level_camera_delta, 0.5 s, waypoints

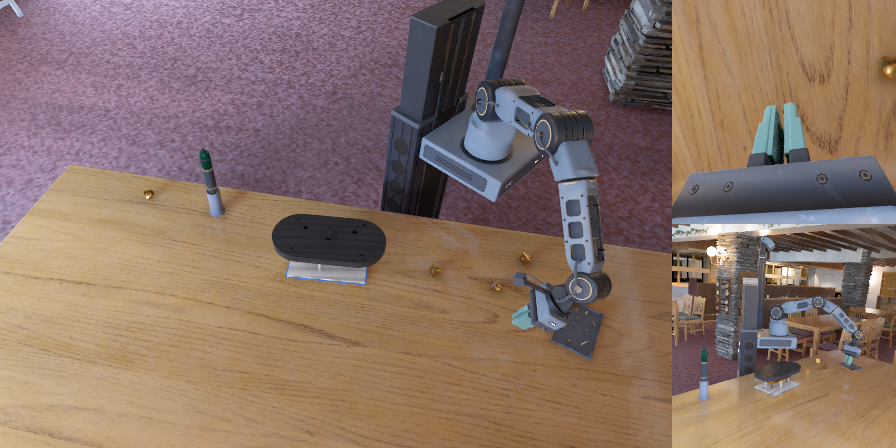R 458 1009 626, -48 87 9, 20 1 98, 6. Base. Camera 1088, 1 73 68, 100 -1 0

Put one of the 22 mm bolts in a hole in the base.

R321461554492553482498 B500500500
